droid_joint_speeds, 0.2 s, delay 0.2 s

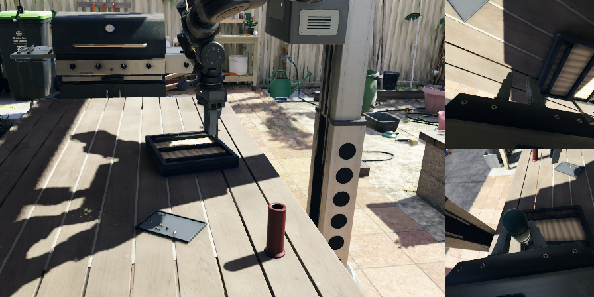R joints 72 30 -112 115 -25 3 -129, 323 -1 197, -30 72 -62, 92 39 0, 36. L joints 85 44 -113 128 -70 -19 7, 368 281 181, 0 0 -100, 25 -97 0, 28. Torso joints 861. Base. Camera 453 1439 543, -10 -93 -34, -99 10 2

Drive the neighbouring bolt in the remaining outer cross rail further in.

[0.00, 0.00, 0.00, 0.00, 0.00, 0.00, 0.00, 1.00, 0.00, 0.00, 0.00, 0.00, 0.00, 0.00, 0.00, 0.74, 0.001, 0.000, 0.000, 0.00]
